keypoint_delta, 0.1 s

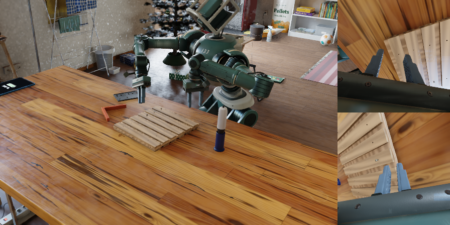R -125 759 1614, 4 83 -56, -59 47 66, 14. L 137 699 1462, 1 100 0, -97 2 -26, 42. Base. Camera 1592, 1 45 89, 100 -2 0

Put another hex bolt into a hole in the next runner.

R477504539500491489518498496 L500500501500500498499500499 B500500500
